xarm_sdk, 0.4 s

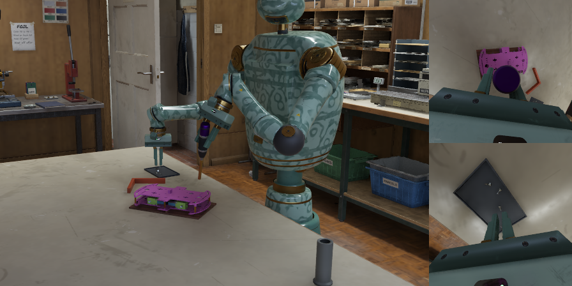R 362 -440 40, 1 1 -100, 93 -37 0, 9. L 416 71 240, 45 -13 -88, 32 -90 29, 32. Base. Camera 1194 1558 626, -47 -85 -23, -88 48 1
right.set_servo_cartesian([361.9, -439.9, 39.6, 179.8, -0.5, 68.2])
right.set_gripper_position(67)
left.set_servo_cartesian([416.0, 70.6, 240.4, 161.7, -21.6, 26.3])
left.set_gripper_position(246)
base.move(0.0, 0.0, 0.0)

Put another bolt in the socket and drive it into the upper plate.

right.set_servo_cartesian([361.7, -440.0, 39.6, 179.8, -0.5, 68.2])
right.set_gripper_position(72)
left.set_servo_cartesian([420.8, -17.1, 237.2, 158.3, -20.8, 22.7])
left.set_gripper_position(0)
base.move(0.0, 0.1, 0.0)
